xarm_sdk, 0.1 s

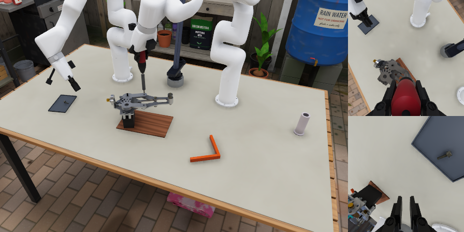R 393 -400 122, 2 48 -88, -60 -69 -40, 15. L 343 -26 342, -18 -32 -93, -87 49 0, 37. Camera 1286 499 881, -72 -28 -64, -37 93 0
right.set_servo_cartesian([393.3, -400.5, 121.7, -155.7, 15.8, -33.9])
right.set_gripper_position(143)
left.set_servo_cartesian([343.1, -26.5, 341.7, 180.0, -21.6, -119.6])
left.set_gripper_position(354)

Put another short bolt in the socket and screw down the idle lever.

right.set_servo_cartesian([397.7, -416.5, 111.0, -162.0, 18.4, -47.8])
left.set_servo_cartesian([343.2, -26.4, 342.7, 180.0, -21.6, -119.6])
left.set_gripper_position(267)
